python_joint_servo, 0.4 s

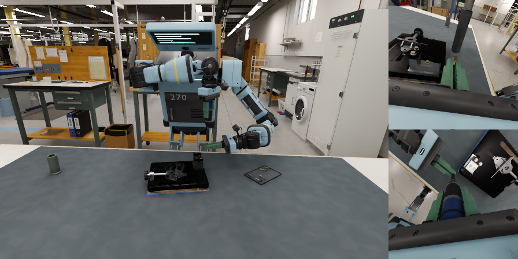R joints 120 -8 -80 81 93 -100 30, 419 126 1020, 0 0 -100, 86 -51 0, 31. L joints 33 44 -25 107 -60 56 -80, 415 132 862, 9 -99 -15, -100 -10 1, 4. Torso joints 413. Base. Camera 1337 122 1271, -94 -6 -33, -7 100 1
right.servo_j([2.101, -0.138, -1.402, 1.414, 1.622, -1.738, 0.521])
right.gripper.move(0.031)
left.servo_j([0.575, 0.760, -0.438, 1.876, -1.041, 0.972, -1.396])
left.gripper.move(0.004)
torso.move(0.413)
base.move(0.000, 0.000, 0.000)

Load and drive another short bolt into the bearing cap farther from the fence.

right.servo_j([2.102, -0.139, -1.401, 1.412, 1.623, -1.740, 0.520])
right.gripper.move(0.000)
left.servo_j([0.573, 0.747, -0.437, 1.872, -1.040, 0.975, -1.422])
left.gripper.move(0.000)
